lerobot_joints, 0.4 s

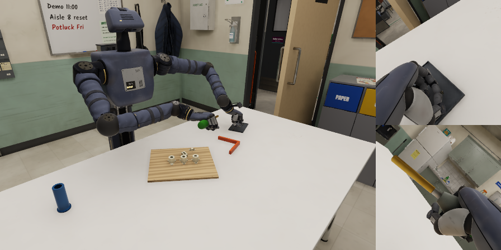R joints 62 12 -85 98 -6 -60 67, 584 130 162, 58 17 -80, 65 49 58, 0, tips 36 62 103, 19 34 72, 5 33 72, -8 28 69, -21 28 68. L joints 51 76 -81 104 35 -81 137, 451 520 23, 20 2 -98, 1 -100 -2, 0, tips 18 -40 105, 19 -54 107, 6 -44 66, -10 -42 59, -22 -40 53. Torso joints 665. Camera 1186 -617 624, -66 63 -41, 69 73 0
{"right_j1.pos": 62.4, "right_j2.pos": 11.8, "right_j3.pos": -85.1, "right_j4.pos": 98.0, "right_j5.pos": -6.1, "right_j6.pos": -60.3, "right_j7.pos": 66.6, "right_grip.pos": 0, "right_thumb_x.pos": 36.0, "right_thumb_y.pos": 62.4, "right_thumb_z.pos": 103.1, "right_index_x.pos": 19.4, "right_index_y.pos": 34.5, "right_index_z.pos": 72.4, "right_middle_x.pos": 5.5, "right_middle_y.pos": 32.8, "right_middle_z.pos": 72.4, "right_ring_x.pos": -8.4, "right_ring_y.pos": 28.4, "right_ring_z.pos": 68.9, "right_little_x.pos": -21.1, "right_little_y.pos": 27.6, "right_little_z.pos": 67.5, "left_j1.pos": 51.4, "left_j2.pos": 75.9, "left_j3.pos": -80.6, "left_j4.pos": 104.2, "left_j5.pos": 35.3, "left_j6.pos": -81.2, "left_j7.pos": 136.8, "left_grip.pos": 0, "left_thumb_x.pos": 17.8, "left_thumb_y.pos": -40.1, "left_thumb_z.pos": 105.1, "left_index_x.pos": 19.0, "left_index_y.pos": -53.6, "left_index_z.pos": 107.1, "left_middle_x.pos": 6.2, "left_middle_y.pos": -43.6, "left_middle_z.pos": 66.3, "left_ring_x.pos": -9.9, "left_ring_y.pos": -41.7, "left_ring_z.pos": 59.5, "left_little_x.pos": -21.6, "left_little_y.pos": -40.3, "left_little_z.pos": 53.5, "t1.pos": 664.6}

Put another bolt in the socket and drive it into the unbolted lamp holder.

{"right_j1.pos": 62.6, "right_j2.pos": 11.8, "right_j3.pos": -85.0, "right_j4.pos": 98.2, "right_j5.pos": -5.7, "right_j6.pos": -60.6, "right_j7.pos": 66.3, "right_grip.pos": 0, "right_thumb_x.pos": 34.4, "right_thumb_y.pos": 65.7, "right_thumb_z.pos": 102.0, "right_index_x.pos": 21.2, "right_index_y.pos": 45.5, "right_index_z.pos": 55.3, "right_middle_x.pos": 4.5, "right_middle_y.pos": 42.8, "right_middle_z.pos": 56.4, "right_ring_x.pos": -10.0, "right_ring_y.pos": 42.4, "right_ring_z.pos": 50.3, "right_little_x.pos": -22.3, "right_little_y.pos": 40.6, "right_little_z.pos": 45.5, "left_j1.pos": 50.4, "left_j2.pos": 83.4, "left_j3.pos": -79.2, "left_j4.pos": 115.4, "left_j5.pos": 34.5, "left_j6.pos": -60.7, "left_j7.pos": 123.4, "left_grip.pos": 0, "left_thumb_x.pos": 17.8, "left_thumb_y.pos": -42.1, "left_thumb_z.pos": 105.0, "left_index_x.pos": 18.9, "left_index_y.pos": -52.2, "left_index_z.pos": 106.0, "left_middle_x.pos": 6.1, "left_middle_y.pos": -43.7, "left_middle_z.pos": 66.4, "left_ring_x.pos": -10.0, "left_ring_y.pos": -41.1, "left_ring_z.pos": 59.6, "left_little_x.pos": -21.4, "left_little_y.pos": -40.3, "left_little_z.pos": 53.4, "t1.pos": 664.7}
